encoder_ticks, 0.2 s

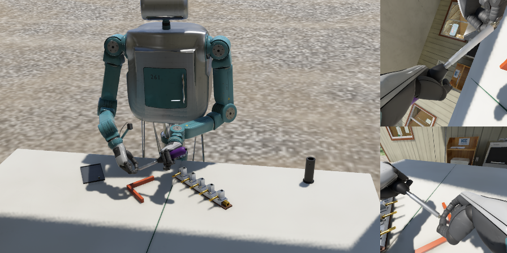R joints 11 12 -20 98 36 -62 31, 439 -64 848, -18 62 -76, 98 6 -19, 0, tips 18 41 106, 19 54 108, 7 45 62. L joints 5 9 -43 95 -76 -48 60, 491 95 890, 72 32 -62, -69 30 -66, 0, tips 35 -64 103, 20 -37 68, 6 -37 67. Torso joints 380. Base. Camera 2022 437 1841, -89 -15 -43, -16 99 -2
2172,2189,1823,3162,2459,1344,2398,0,18,41,106,19,54,108,7,45,62,2110,2148,1553,3127,1184,1501,2727,0,35,-64,103,20,-37,68,6,-37,67,380,0,0,2048

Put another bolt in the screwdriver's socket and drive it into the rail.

2176,2183,1819,3164,2451,1339,2405,0,20,55,98,22,39,96,7,45,62,2109,2148,1554,3130,1189,1501,2722,0,34,-66,102,21,-45,58,6,-47,57,380,0,0,2048
